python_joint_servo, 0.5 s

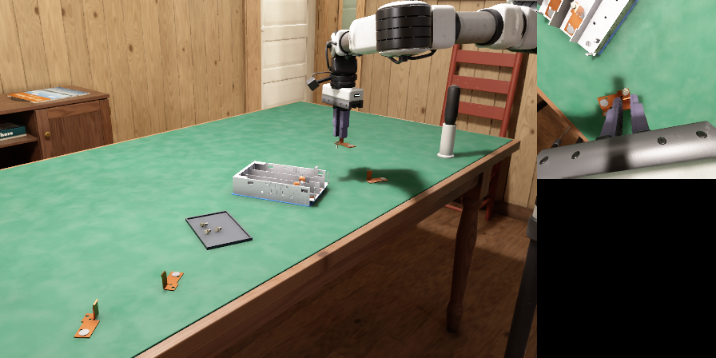R joints -76 92 99 121 93 81 -119, 636 113 883, 0 0 -100, 96 -28 0, 13. Torso joints 679. Base. Camera -81 1170 1224, 63 -69 -35, -74 -68 0
arm.servo_j([-1.324, 1.604, 1.736, 2.112, 1.627, 1.415, -2.076])
arm.gripper.move(0.013)
torso.move(0.679)
base.move(0.000, 0.000, 0.000)

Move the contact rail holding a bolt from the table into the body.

arm.servo_j([-1.472, 1.582, 1.743, 1.952, 1.624, 1.411, -2.319])
arm.gripper.move(0.009)
torso.move(0.682)
